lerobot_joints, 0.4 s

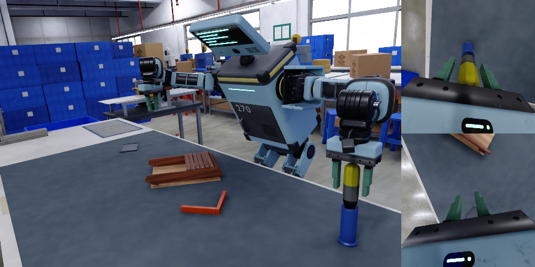R joints 129 54 -79 105 -80 107 -47, 487 -291 267, 0 -1 -100, 98 17 -1, 30. L joints 124 81 -91 70 89 -93 -5, 447 665 160, 1 0 -100, 10 -99 0, 58. Torso joints 369. Base. Camera 1129 1002 513, -56 -79 -27, -80 59 -8
{"right_j1.pos": 129.4, "right_j2.pos": 54.1, "right_j3.pos": -79.0, "right_j4.pos": 104.5, "right_j5.pos": -79.5, "right_j6.pos": 106.8, "right_j7.pos": -47.4, "right_grip.pos": 27, "left_j1.pos": 124.5, "left_j2.pos": 81.5, "left_j3.pos": -90.5, "left_j4.pos": 70.4, "left_j5.pos": 89.4, "left_j6.pos": -93.3, "left_j7.pos": -5.1, "left_grip.pos": 53, "t1.pos": 369.2, "forward.pos": 0.0, "left.pos": 0.0, "turn_left.pos": 0.0}

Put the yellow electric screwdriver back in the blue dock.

{"right_j1.pos": 129.4, "right_j2.pos": 54.1, "right_j3.pos": -79.0, "right_j4.pos": 104.5, "right_j5.pos": -79.5, "right_j6.pos": 106.7, "right_j7.pos": -47.4, "right_grip.pos": 27, "left_j1.pos": 126.4, "left_j2.pos": 81.1, "left_j3.pos": -88.7, "left_j4.pos": 69.9, "left_j5.pos": 88.3, "left_j6.pos": -96.9, "left_j7.pos": -5.3, "left_grip.pos": 53, "t1.pos": 369.2, "forward.pos": 0.0, "left.pos": 0.0, "turn_left.pos": 0.0}
